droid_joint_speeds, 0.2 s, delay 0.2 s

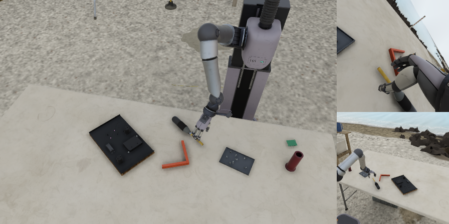R joints 129 22 10 113 53 37 -45, 505 -218 67, 0 0 -100, 86 -51 0, 60, tips 13 3 105, 18 76 105, 3 76 106, -10 76 102. Torso joints 743. Base. Camera 1288 -206 1125, -64 -15 -76, -21 98 -1

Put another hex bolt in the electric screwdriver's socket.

[0.00, 0.01, -0.01, 0.00, -0.01, 0.00, 0.00, 0.25, 0.000, 0.000, 0.000, 0.000, 0.000, 0.000, 0.000, 0.000, 0.000, 0.000, 0.000, 0.000, 0.000, 0.111, 0.171, 0.00]
